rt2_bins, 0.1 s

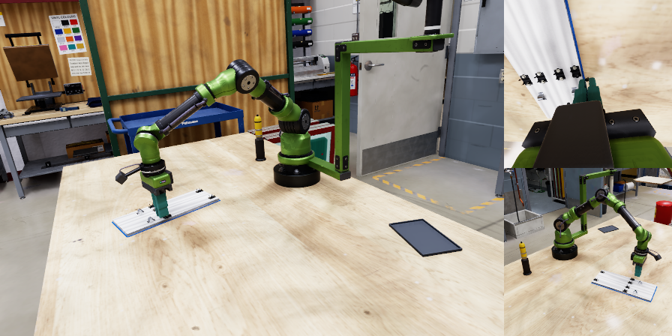R 504 71 42, -2 -1 -100, -25 97 -1, 6. Camera 621 1013 473, -38 -86 -33, -90 43 -8

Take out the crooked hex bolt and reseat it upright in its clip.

0 127 131 129 129 127 128 240
